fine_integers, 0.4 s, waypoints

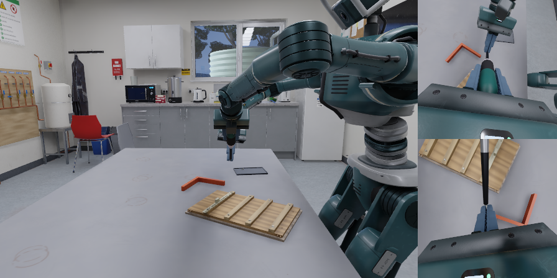R 450 -152 124, 6 49 -87, 98 15 16, 2. L 448 -26 234, 0 -71 -70, -100 0 0, 30. Base. Camera 451 899 404, 8 -98 -19, -100 -8 -1
45028,-15221,12379,-17746,-21639,-6256,153,44756,-2554,23431,17615,-17538,7330,3024,0,0,0

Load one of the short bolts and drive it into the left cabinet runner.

44867,-15113,12563,-18968,-18925,-5732,6,44738,-3007,23035,17600,-17532,7307,0,10,15,4
